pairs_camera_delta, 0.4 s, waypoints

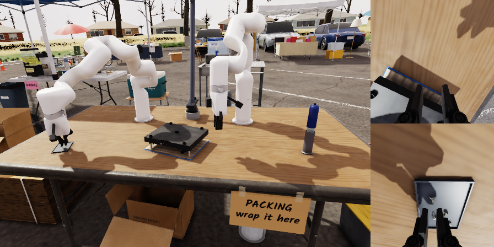R -632 88 1172, 0 84 55, -98 11 -17, 12. L 148 -2 1022, 4 93 37, 7 37 -93, 26. Camera 524, -5 -93 -36

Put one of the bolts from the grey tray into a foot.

R: position x=+0 y=+4 z=+1 rotation rx=-0.1 ry=-0.1 rz=-0.1 | L: position x=+0 y=+0 z=+0
